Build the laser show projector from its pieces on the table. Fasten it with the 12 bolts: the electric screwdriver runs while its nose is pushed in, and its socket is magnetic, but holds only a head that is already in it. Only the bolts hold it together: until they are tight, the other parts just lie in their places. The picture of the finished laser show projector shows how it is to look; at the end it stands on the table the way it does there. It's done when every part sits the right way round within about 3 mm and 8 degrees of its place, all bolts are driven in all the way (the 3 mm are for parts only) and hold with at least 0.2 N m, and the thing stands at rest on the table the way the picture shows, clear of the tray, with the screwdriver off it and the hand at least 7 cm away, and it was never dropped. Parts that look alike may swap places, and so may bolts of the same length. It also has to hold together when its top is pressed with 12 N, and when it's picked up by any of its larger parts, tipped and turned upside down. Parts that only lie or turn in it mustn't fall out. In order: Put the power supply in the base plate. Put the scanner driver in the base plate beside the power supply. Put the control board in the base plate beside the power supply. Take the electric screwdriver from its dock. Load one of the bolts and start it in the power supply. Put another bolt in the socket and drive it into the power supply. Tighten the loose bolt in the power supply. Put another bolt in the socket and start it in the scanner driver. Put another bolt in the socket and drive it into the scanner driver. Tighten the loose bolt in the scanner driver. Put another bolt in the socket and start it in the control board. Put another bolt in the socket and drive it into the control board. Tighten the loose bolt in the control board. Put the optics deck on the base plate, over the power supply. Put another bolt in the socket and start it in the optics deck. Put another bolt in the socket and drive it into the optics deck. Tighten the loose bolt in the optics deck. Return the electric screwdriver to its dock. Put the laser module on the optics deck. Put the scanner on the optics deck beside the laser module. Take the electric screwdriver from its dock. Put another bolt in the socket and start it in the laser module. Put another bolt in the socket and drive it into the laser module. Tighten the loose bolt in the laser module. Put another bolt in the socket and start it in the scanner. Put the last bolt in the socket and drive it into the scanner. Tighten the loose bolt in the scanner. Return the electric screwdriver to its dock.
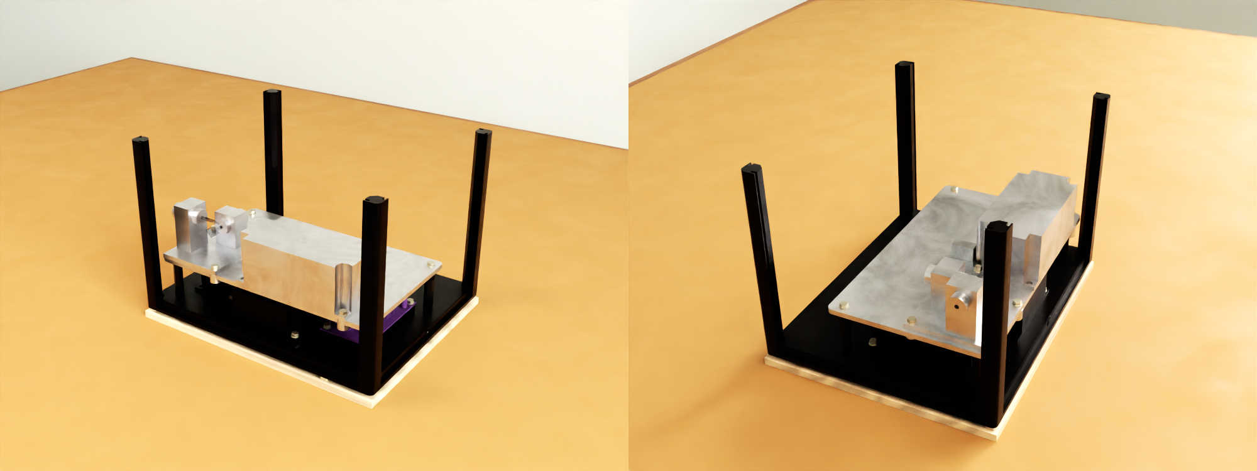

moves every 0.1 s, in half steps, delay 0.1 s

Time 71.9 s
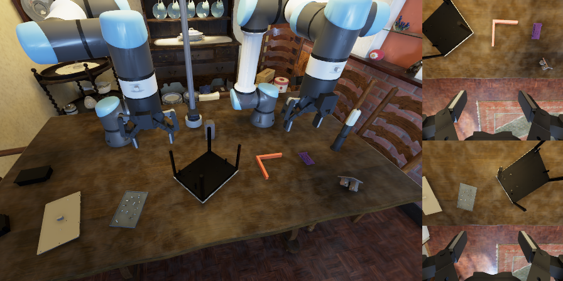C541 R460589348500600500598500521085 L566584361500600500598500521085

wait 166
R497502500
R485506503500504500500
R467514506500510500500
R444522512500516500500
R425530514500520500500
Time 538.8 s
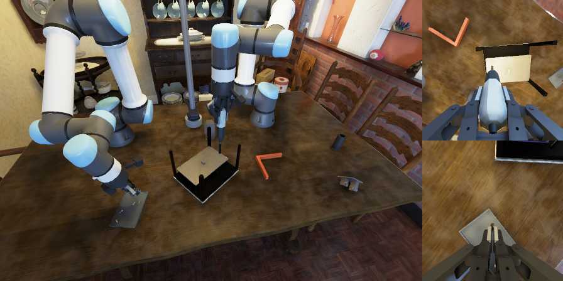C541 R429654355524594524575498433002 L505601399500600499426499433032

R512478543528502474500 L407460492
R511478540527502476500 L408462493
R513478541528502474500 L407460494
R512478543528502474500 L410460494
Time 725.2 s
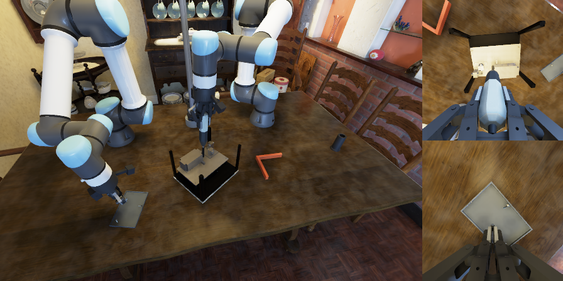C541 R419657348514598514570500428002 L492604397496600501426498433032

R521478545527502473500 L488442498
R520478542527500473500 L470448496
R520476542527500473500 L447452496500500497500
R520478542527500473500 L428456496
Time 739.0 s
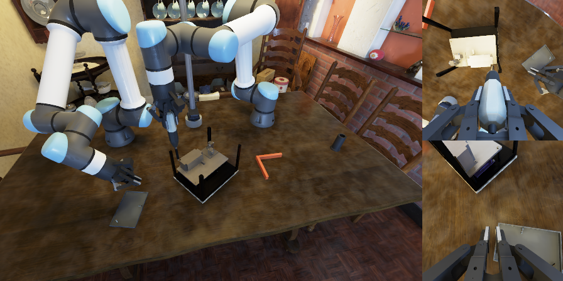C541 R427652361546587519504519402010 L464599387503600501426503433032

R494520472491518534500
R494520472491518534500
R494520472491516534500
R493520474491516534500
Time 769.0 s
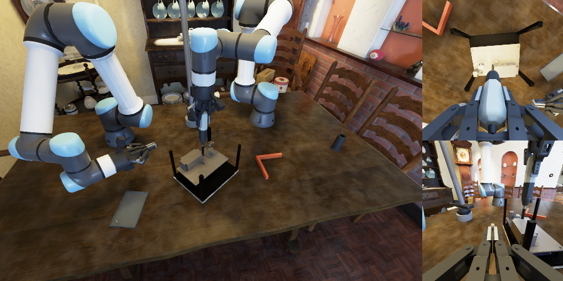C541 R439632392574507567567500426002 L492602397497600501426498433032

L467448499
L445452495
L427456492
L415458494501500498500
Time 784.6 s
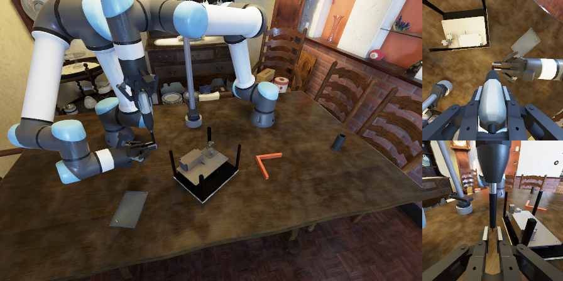C541 R439632392572521566567500426013 L442584394500600501426500433032

R484498487 L503482503
R474498474497498500500 L513480506
R467502461492494501497 L528486510
R468508457486488502500 L549502516
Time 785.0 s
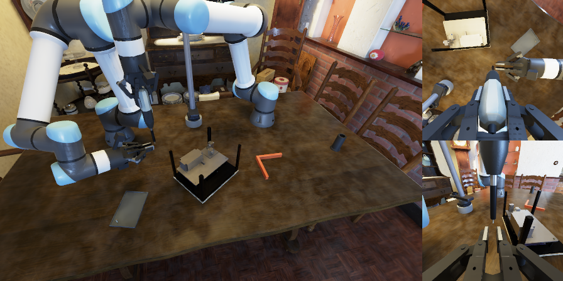C541 R435631388572522566568499426012 L444581395499600501426500433032

R474514456480480502500 L568522524
R483518458475476503500 L583534531
R490520461472476503500 L586538533
R492520462470476502500 L588540535
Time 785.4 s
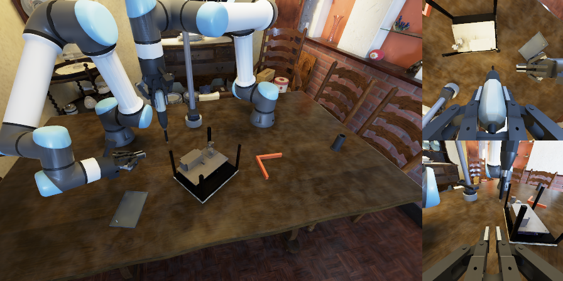C541 R430634379562534571577489438010 L459587400499600501426500433032

R490522461470474502500 L589542533500500497500
R490520461472474503500 L586542530
R490520461472476503500 L581542530
R490520461469476503500 L565538524
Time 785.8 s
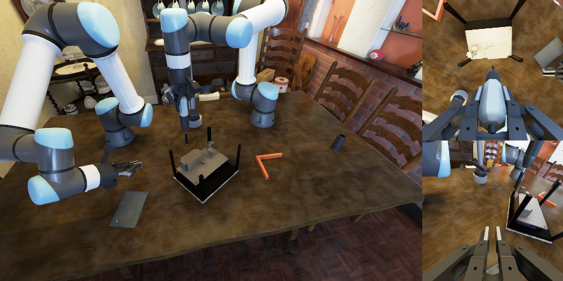C541 R427639370547551572588479457010 L478597407500600501426500433032

R490520461469476503500 L546532516
R492520462470476502500 L527524511
R489522463472476503500 L512516504
R487522462471476505500 L503506500
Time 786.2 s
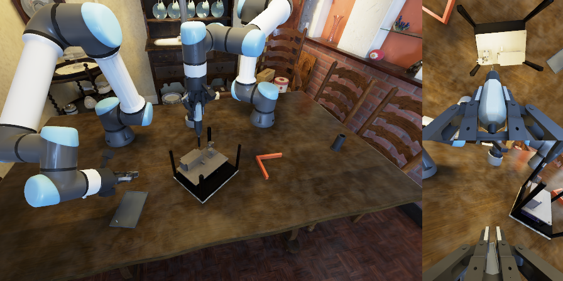C541 R425644362534566567594473479010 L487604410500600501426500433032

R489520460469476503500
R490518461469476503500
R491520460469476503500
R491520460470476502500
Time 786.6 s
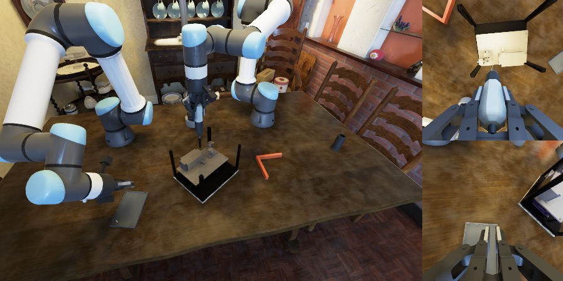C541 R423648353521580556596473502010 L487605410500600501426501433032

R490520458469474503500
R491520460471476505500
R491520460469476503500
R491520460470476502500
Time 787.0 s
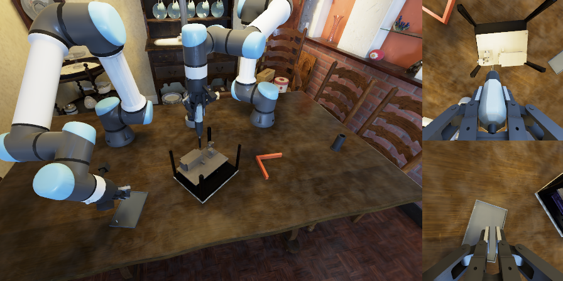C541 R421653344511591540594478525010 L487605410500600501426501433032

R490518458469476503500
R490520458469476503500
R490518461470476502500
R492518462470476502500
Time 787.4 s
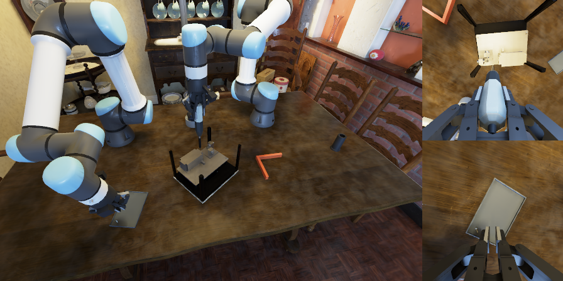C541 R418657334503598518587488548010 L487605410500600501426501433032

R490518464472476503500
R493514471478482502500
R497510482483488502500
R498506490
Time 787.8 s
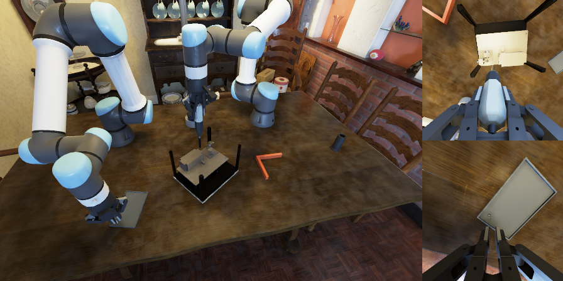C541 R417660327500600503580498560010 L487605410500600501426501433032

hold
R498500499497500500500
R500500500
hold
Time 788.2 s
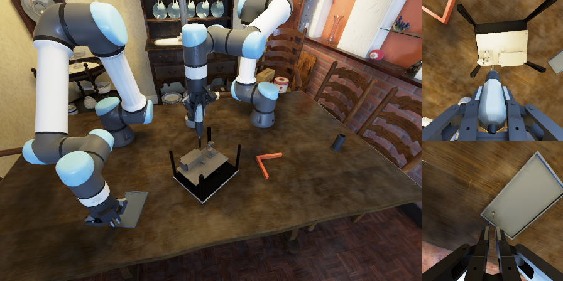C541 R416660327500600500579500562010 L487605410500600501426501433032

hold
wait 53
R499500502498498499500
R498506506491498498500 L503500500
R497512507484496497500 L504504498
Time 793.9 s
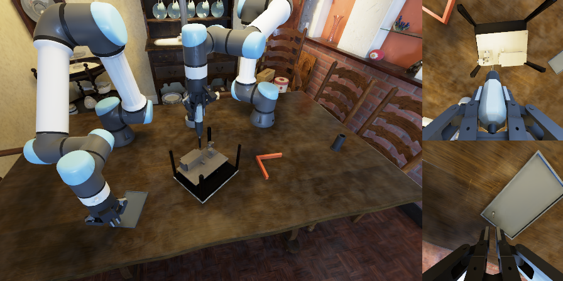C541 R416661327500600499578500562010 L487605410500600501426501433032

R494518513477494497500 L505506497
R493518515474494497500 L505506497
R497516510481496498500 L503504497
R499512504491498498500 L500504500
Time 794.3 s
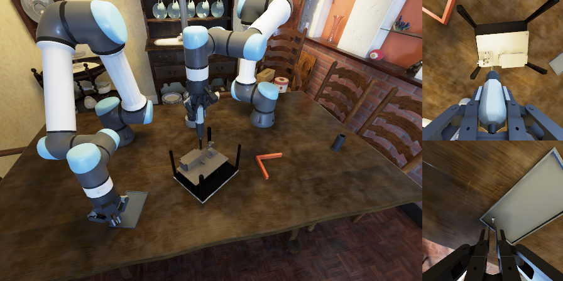C541 R415664330503598483576509564010 L488607409500600501426501433032

R499510502 L500504500
R499508502 L500504500
R500508500 L500502500
R500506500 L500502500
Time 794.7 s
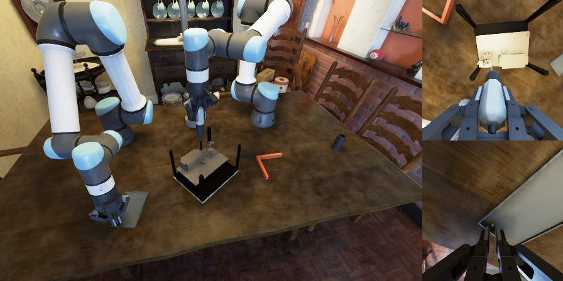C541 R415666330504598481576510564010 L488608409500600501426501433032

hold
hold
R500500500500500500503
R500500500500500500503
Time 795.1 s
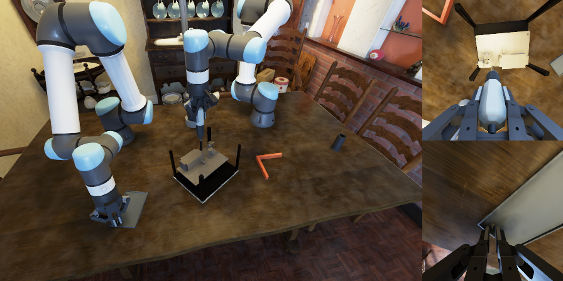C541 R415667330504598481576510564010 L488608409500600501426501433032

R500500500500500500503
R500500500500500500495
hold
hold
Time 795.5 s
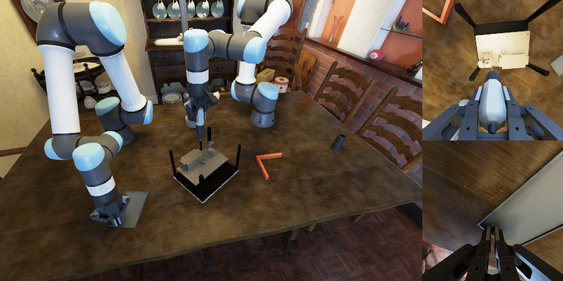C541 R415667330504598481576510564005 L488608409500600501426501433032

hold
R499500502
R499500504
R499500507
R500500510
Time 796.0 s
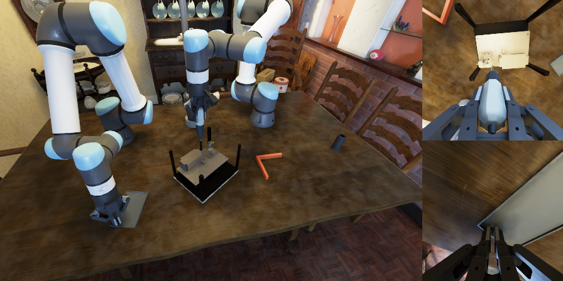C541 R415667331504598481576510564005 L488608409500600501426501433032

R500500510
R498500509
R499500507503500500500
R501500506507500501500
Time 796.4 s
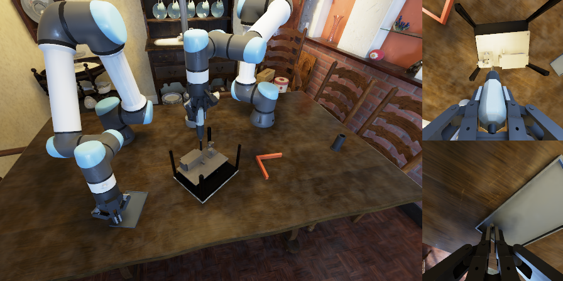C541 R415667333504598481576509565005 L488608409500600501426501433032

R500502503516500503500
R500502500522500502500
R500502497522498502500
R500502497517498501500
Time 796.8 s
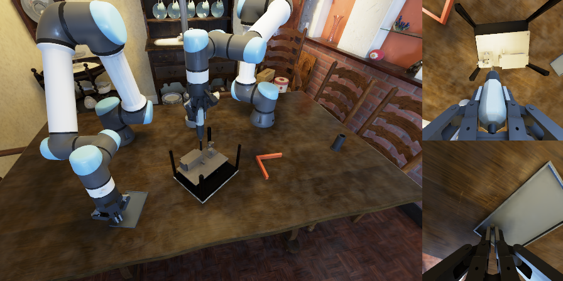C541 R415667333502600494575502566005 L488608409500600501426501433032

R501502498
R501502498
hold
R500502500
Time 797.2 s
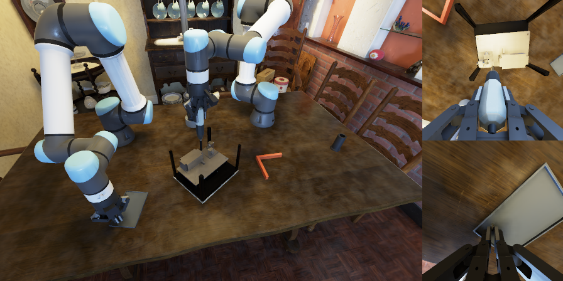C541 R415668333502600498575500566005 L488608409500600501426501433032

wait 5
L500500500
R500502500500500500495 L500504500
L500508500
L500508500
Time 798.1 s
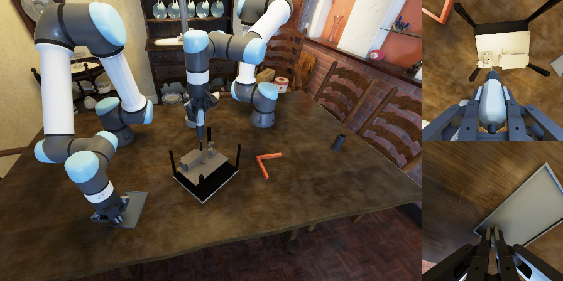C541 R415668333502600498575500566002 L488609409500600501426500433032

hold
L500506500
hold
hold
hold
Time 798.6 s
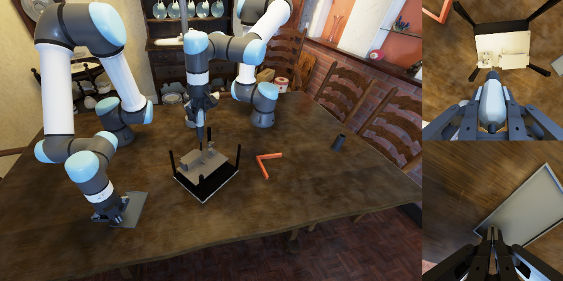C541 R415668333502600498575500566002 L488610409500600501426501433032

R502500501
hold
R500494500
R500482500 L502506501
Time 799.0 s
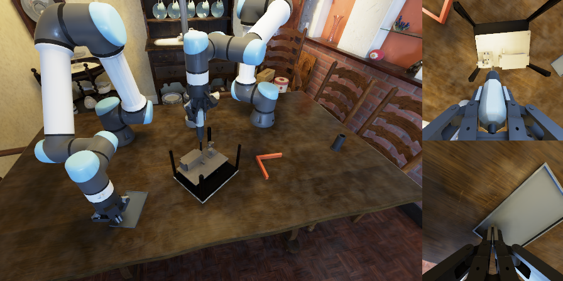C541 R415668333502600498575500566002 L488610409500600501426501433032

R500472500
R500466500
R500468500
L500506500
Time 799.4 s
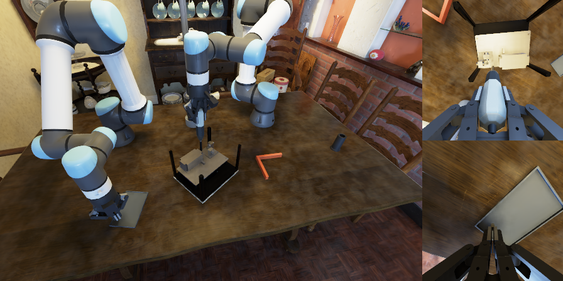C541 R415661333502600498575500566002 L488610409500600501426500433032

R500496500502500501500
hold
hold
hold
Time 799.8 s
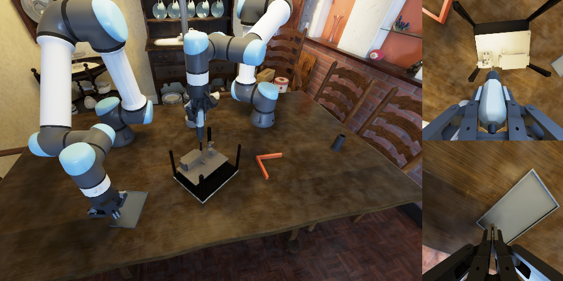C541 R415660333502600499575500566002 L488610409500600501426501433032

hold
hold
hold
hold
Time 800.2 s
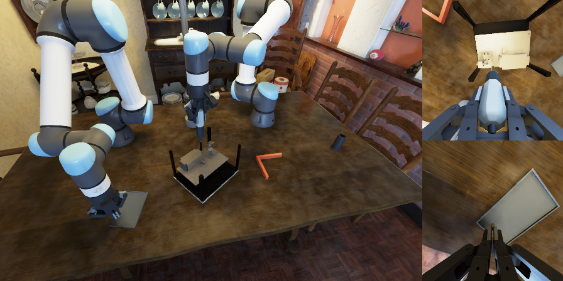C541 R415660333502600499575500566002 L488610409500600501426500433032

hold
hold
hold
hold
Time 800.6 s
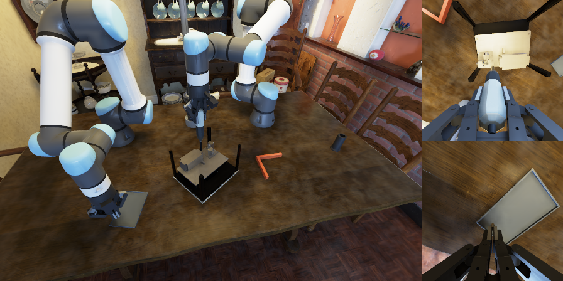C541 R415660333502600499575500566002 L488610409500600501426500433032

hold
hold
hold
hold
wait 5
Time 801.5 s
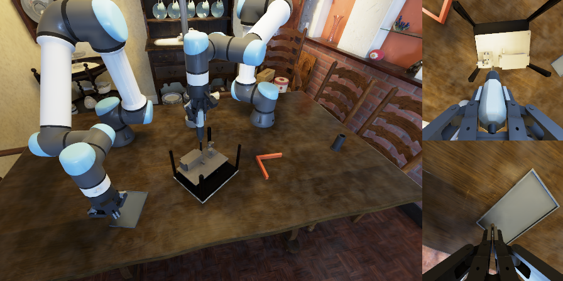C541 R415660333502600499575500566002 L488610409500600501426500433032

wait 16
R502498504503504500500 L502500501
R502496510508506499500 L502496501
R507492521517512498500 L500488500
R511488532524516499500 L498474499
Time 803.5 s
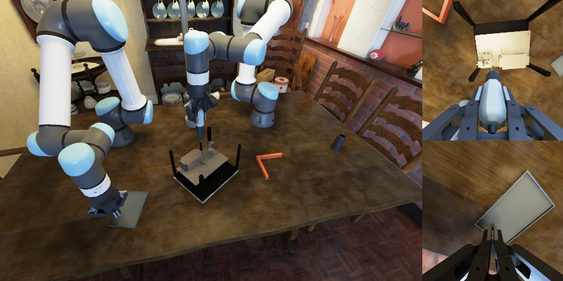C541 R416659336502600507579494560002 L488609409500600501426500433032

R515484535527520498500 L494454498
R516484538530522498500 L487440497
R516484538532522498500 L469436491
R516484538532522498500 L450438483
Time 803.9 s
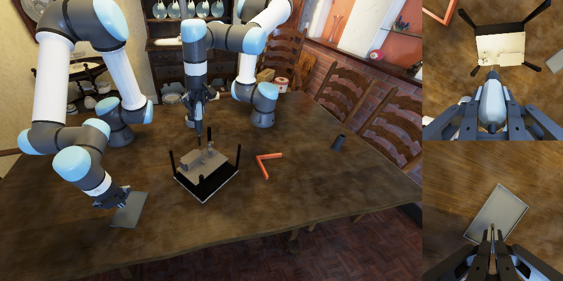C541 R419656343505597524587483547002 L484598408500600500426500433032

R514484540532522498500 L432446476
R514484540532522498500 L419452473
R514484540532524498500 L414456470
R516484541534524496500 L413456468
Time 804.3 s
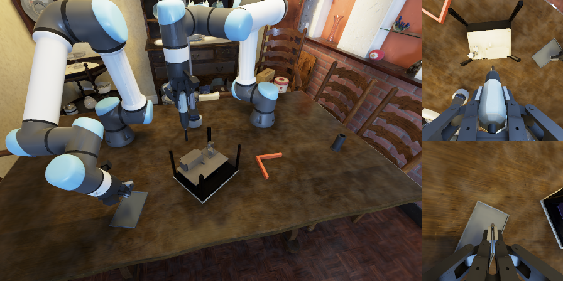C541 R422652352512589544593474526002 L468587403501600501426501433032

R516482538534522496500 L413456468
R516482538532522498500 L413456468
R516482538532522498500 L420462472
R514482540532522498500 L429470476
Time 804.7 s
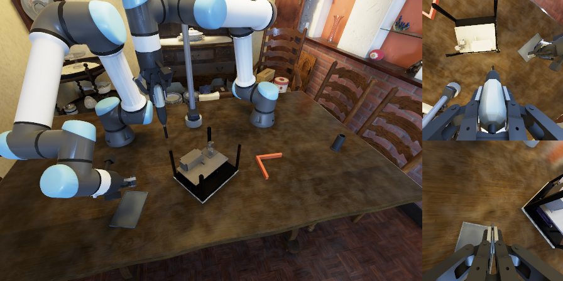C541 R426648360522577560595469504002 L450578396501600501426501433032

R516482538531524497500 L447488483
R517482537531524497500 L468504489
R516482538532522498500 L484512495
R516482538532522498500 L496510499
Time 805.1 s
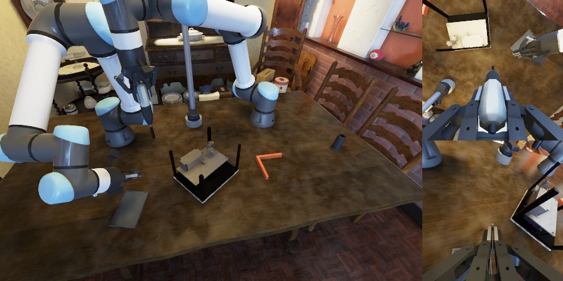C541 R429644369534561571593470481002 L441578394500600501426501433032

R514482537531522497500 L500506500
R516482538531524497500
R514482537532524498500
R514482537532522498500
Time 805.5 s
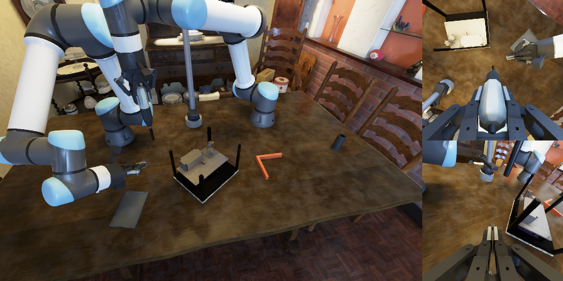C541 R432640377548544576588476459002 L441579394500600501426501433032

R514482537531522497500
R515482535531522497500 L500498500
R515482535531522497500
R515482535530522498500
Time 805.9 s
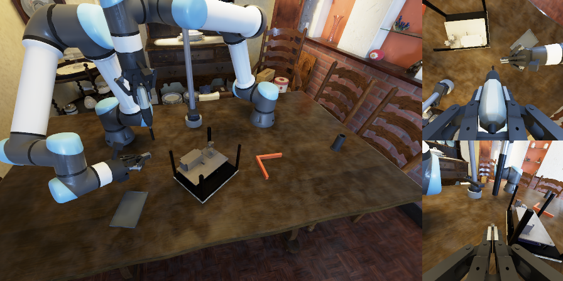C541 R436636385561525575579486440002 L441579394500600501426501433032

R515482535530522498500
R515484533527520498500
R510488523521516499500
R506492518516512500500
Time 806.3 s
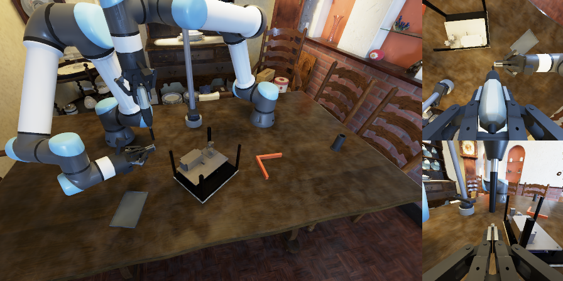C541 R439633391572510569569498428002 L441579394500600501426501433032

R502496510508506499500
hold
hold
hold
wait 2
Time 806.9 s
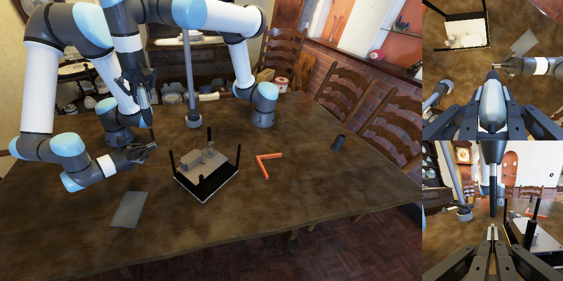C541 R439632393574508567567500426002 L441579394500600501426501433032

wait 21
L500500500
L500502500
L499506502
L499506502
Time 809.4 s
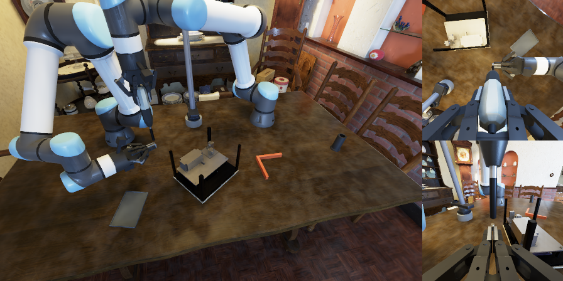C541 R439632393574508567567500426002 L441580394500600501426501433032

L499506502
R500498500 L500506500
L500506500
L502504501
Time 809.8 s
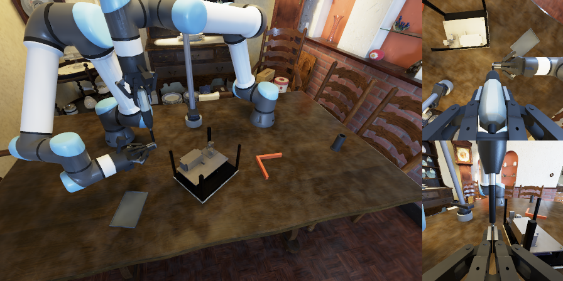C541 R439632393574508567567500426002 L441582394500600501426501433032

hold
L500500500
L500504500
L500508500
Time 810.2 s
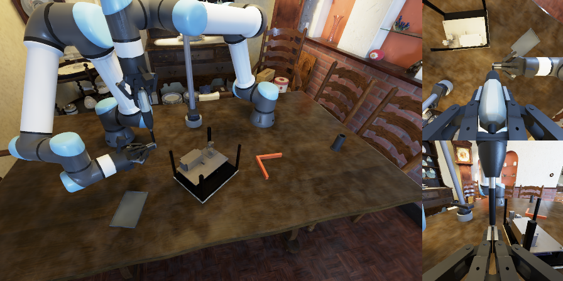C541 R439632393574508567567500426002 L441583394500600501426500433032

L500510500
L500514500
L500512500
L500508500
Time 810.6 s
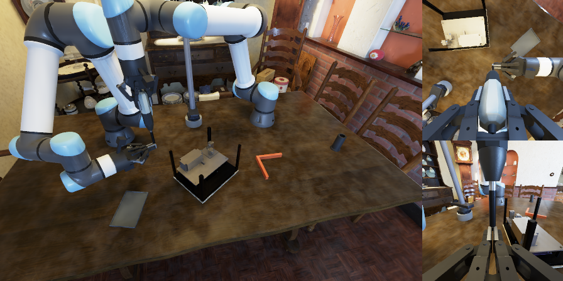C541 R439632393574508567567500426002 L441585394500600501426501433032

L500502500
L500496500
L500496500
hold
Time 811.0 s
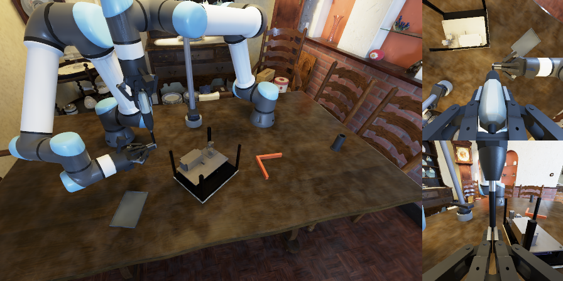C541 R439632393574508567567500426002 L441584394500600501426501433032

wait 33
R500500500500500500514
R500500500500500500507
L500498500
hold
